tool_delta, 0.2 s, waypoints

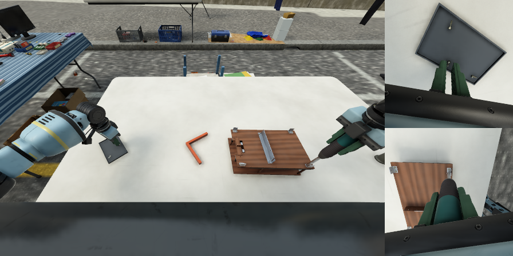R 465 381 227, 1 100 0, 23 0 -97, 33. L -379 578 366, 0 100 0, -86 0 52, 11. Base. Camera 618, 0 78 62, 100 0 0

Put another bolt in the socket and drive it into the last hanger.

R500501500500500500467 L500500499 B500500500
